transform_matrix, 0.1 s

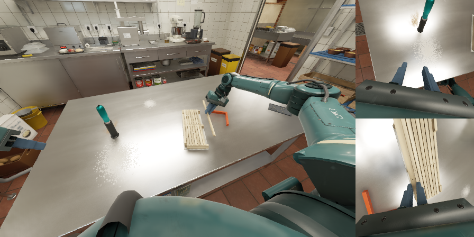R 559 -391 129, 12 32 -94, 32 88 35, 10. L 446 296 282, 39 -18 -90, -42 -91 0, 40. Base. Head -21 42. Camera 108 -29 569, 70 -26 -67, -35 -94 0
right matrix: -0.940 0.319 0.123 0.559 0.342 0.882 0.324 -0.391 -0.006 0.347 -0.938 0.129; gripper: 0.010
left matrix: 0.819 -0.423 0.387 0.446 -0.381 -0.906 -0.184 0.296 0.428 0.003 -0.904 0.282; gripper: 0.040
base: 0.000 0.000 0.000
head: -0.359 0.733

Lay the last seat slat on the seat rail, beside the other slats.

right matrix: -0.940 0.318 0.123 0.560 0.341 0.882 0.324 -0.387 -0.006 0.347 -0.938 0.098; gripper: 0.000
head: -0.357 0.733
